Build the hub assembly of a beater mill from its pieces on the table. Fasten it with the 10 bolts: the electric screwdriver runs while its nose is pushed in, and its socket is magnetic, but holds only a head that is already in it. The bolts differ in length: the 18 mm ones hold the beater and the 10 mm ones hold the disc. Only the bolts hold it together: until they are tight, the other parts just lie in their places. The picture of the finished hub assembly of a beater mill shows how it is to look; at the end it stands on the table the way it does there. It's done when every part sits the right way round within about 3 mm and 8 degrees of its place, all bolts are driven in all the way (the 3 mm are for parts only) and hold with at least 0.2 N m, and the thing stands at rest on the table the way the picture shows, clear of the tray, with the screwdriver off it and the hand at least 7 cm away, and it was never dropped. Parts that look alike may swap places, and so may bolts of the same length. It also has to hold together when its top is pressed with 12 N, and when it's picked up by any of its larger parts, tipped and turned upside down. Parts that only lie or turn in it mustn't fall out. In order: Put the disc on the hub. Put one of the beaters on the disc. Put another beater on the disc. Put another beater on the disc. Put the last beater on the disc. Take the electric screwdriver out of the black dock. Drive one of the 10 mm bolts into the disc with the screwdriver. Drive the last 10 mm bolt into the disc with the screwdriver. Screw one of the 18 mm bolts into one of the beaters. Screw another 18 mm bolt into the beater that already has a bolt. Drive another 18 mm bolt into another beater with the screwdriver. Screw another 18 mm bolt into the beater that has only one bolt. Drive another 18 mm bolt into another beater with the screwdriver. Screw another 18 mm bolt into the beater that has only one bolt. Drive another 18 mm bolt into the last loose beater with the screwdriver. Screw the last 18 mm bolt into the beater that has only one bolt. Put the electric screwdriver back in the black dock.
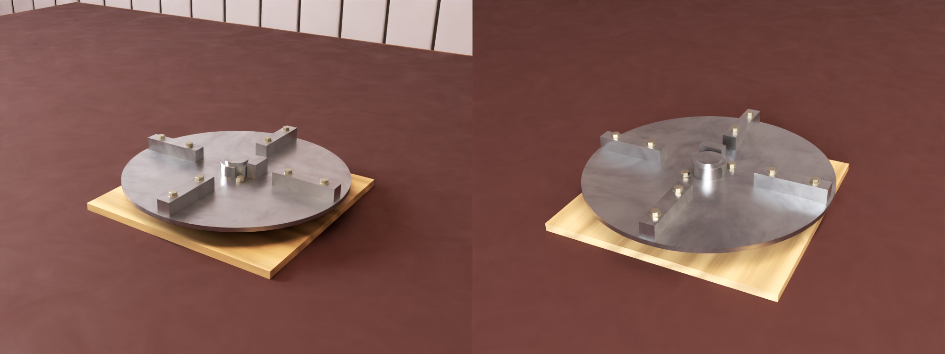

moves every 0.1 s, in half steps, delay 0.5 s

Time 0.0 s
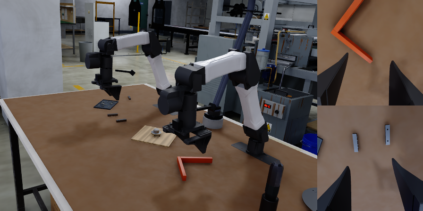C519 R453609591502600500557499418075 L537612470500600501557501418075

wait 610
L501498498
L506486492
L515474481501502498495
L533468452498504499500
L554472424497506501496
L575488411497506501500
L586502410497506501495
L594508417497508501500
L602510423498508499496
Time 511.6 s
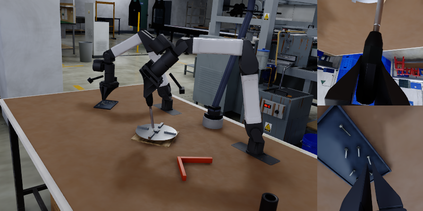C519 R430631651502600502417500555008 L491584538429569512483500401028

hold
hold
hold
hold
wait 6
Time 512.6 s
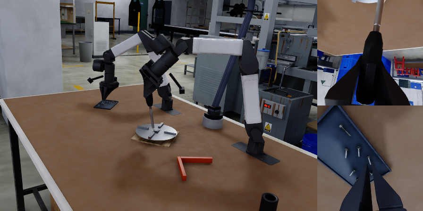C519 R430631651499600499418500558008 L491584538429569512483500401028

hold
hold
hold
hold
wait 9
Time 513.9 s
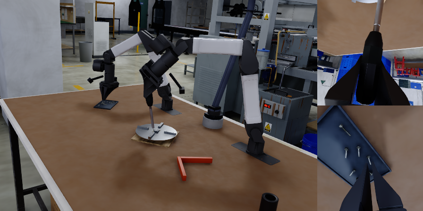C519 R430631651500600500418500557008 L491584538429569512484500401028

hold
R504512505
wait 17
R505516503 L488460498
R504524500497498496500 L488464496503500520500
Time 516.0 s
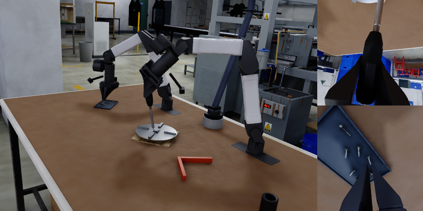C519 R430631651500600500418500557008 L491584538429569512484500401028

R505530498497496496500 L489466494
R505530498496496498500 L491468495
R504524500 L488466496
R503520499498498499500 L488466498
R503516499 L488466501
L489466499503500515500
L489466499
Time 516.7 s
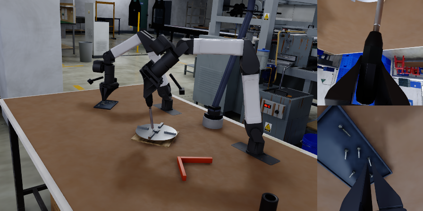C519 R430633650501600500417501555008 L491584537427568512484501401028

hold
L489468499
hold
hold
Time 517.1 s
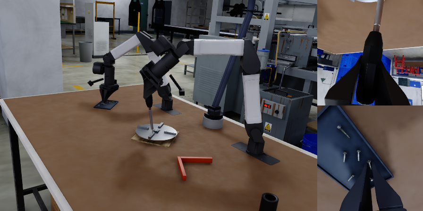C519 R430635650500600500416501555008 L490585537427567512484501401028

hold
hold
hold
hold
hold
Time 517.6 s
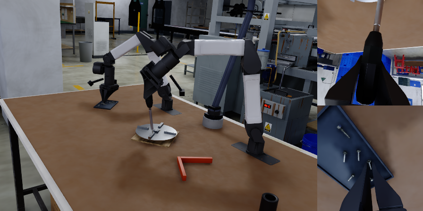C519 R430635650500600500416501555008 L491585537427567512484501401028

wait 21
R504514500497498496492
L495470504500502516500
L505472507499502520500
R502514501499500497500 L513472505500502525500
L520472501503502529500
L521476500503500529500
L519484499503500524500
L513490500
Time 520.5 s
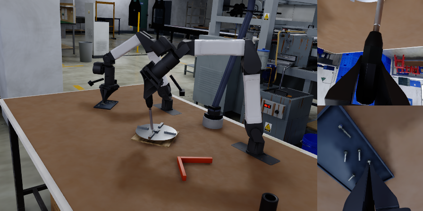C519 R431635650501600499416501554002 L491585537426566513484501401028

L511494501502500513500
L505496503
hold
hold
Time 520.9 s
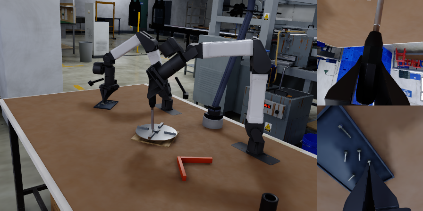C519 R431635650501600499416501554002 L496584537420558513483500401028

hold
hold
hold
hold
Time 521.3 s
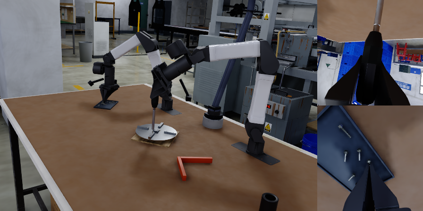C519 R431635650501600499416501554002 L498583537417554514484500401028

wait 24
L494482503501500507500
L485454503502500513500
L479436500
L475430496501500512500
L468434496501500507500
L461450497501500503500
L456464497500500496500
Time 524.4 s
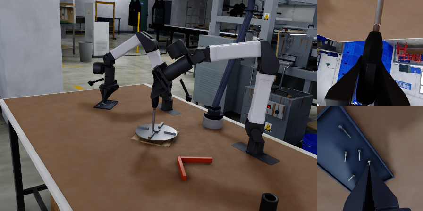C519 R431635650501600499416501554002 L498583537417554514484500401028

L454476496498500492500
L459482501498502492500
L468484510500504496500
L476488515500504500500
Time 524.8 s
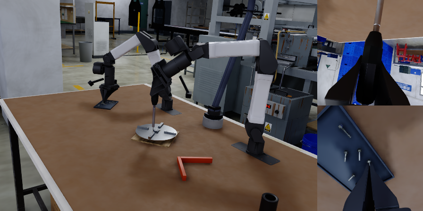C519 R431635650501600499416501554002 L496580536419556513484500401028

L480496512
L481498510501502507500
hold
hold
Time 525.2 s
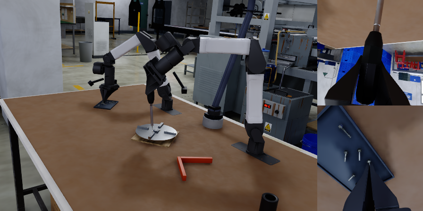C519 R431635650501600499416501554002 L491581536425565513483500401028

L487490507
hold
hold
hold
